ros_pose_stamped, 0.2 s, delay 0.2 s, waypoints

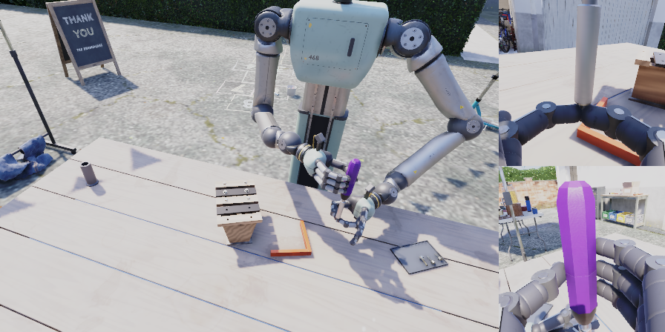R 529 136 280, 55 83 0, 83 -55 1, 21, tips 0 -21 144, 23 18 146, 0 18 146, -23 17 146. L 533 140 123, 78 -63 -1, -63 -78 -1, 0, tips 0 8 128, 23 -86 142, 0 -7 130, -23 -77 145. Base. Camera 1213 66 807, -75 -24 -61, -33 94 3
right_pose: {position: {x: 0.5287, y: 0.1360, z: 0.2801}, orientation: {x: -0.620, y: -0.339, z: -0.625, w: 0.331}}
right_gripper: {position: 0.0210}
right_thumb: {thumb_x: 0.0000, thumb_y: -0.0211, thumb_z: 0.1444}
right_index: {index_x: 0.0230, index_y: 0.0181, index_z: 0.1459}
right_middle: {middle_x: 0.0000, middle_y: 0.0176, middle_z: 0.1463}
right_ring: {ring_x: -0.0230, ring_y: 0.0175, ring_z: 0.1462}
left_pose: {position: {x: 0.5327, y: 0.1397, z: 0.1229}, orientation: {x: 0.668, y: -0.242, z: 0.665, w: 0.230}}
left_gripper: {position: 0.0000}
left_thumb: {thumb_x: 0.0000, thumb_y: 0.0084, thumb_z: 0.1282}
left_index: {index_x: 0.0230, index_y: -0.0859, index_z: 0.1419}
left_middle: {middle_x: 0.0000, middle_y: -0.0070, middle_z: 0.1301}
left_ring: {ring_x: -0.0230, ring_y: -0.0773, ring_z: 0.1451}
base: {forward: 0.0000, left: 0.0000, turn_left: 0.000}

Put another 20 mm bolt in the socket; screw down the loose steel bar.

right_pose: {position: {x: 0.5269, y: 0.1367, z: 0.2807}, orientation: {x: -0.622, y: -0.334, z: -0.628, w: 0.326}}
right_gripper: {position: 0.0059}
right_thumb: {thumb_x: 0.0000, thumb_y: 0.0097, thumb_z: 0.1286}
right_index: {index_x: 0.0230, index_y: 0.0001, index_z: 0.1386}
right_middle: {middle_x: 0.0000, middle_y: 0.0005, middle_z: 0.1401}
right_ring: {ring_x: -0.0230, ring_y: 0.0004, ring_z: 0.1391}
left_pose: {position: {x: 0.5319, y: 0.1407, z: 0.1239}, orientation: {x: 0.667, y: -0.244, z: 0.667, w: 0.228}}
left_gripper: {position: 0.0006}
left_thumb: {thumb_x: 0.0000, thumb_y: -0.0077, thumb_z: 0.1162}
left_index: {index_x: 0.0230, index_y: -0.0865, index_z: 0.1416}
left_middle: {middle_x: 0.0000, middle_y: 0.0200, middle_z: 0.1051}
base: {forward: -0.0002, left: 0.0000, turn_left: 0.000}
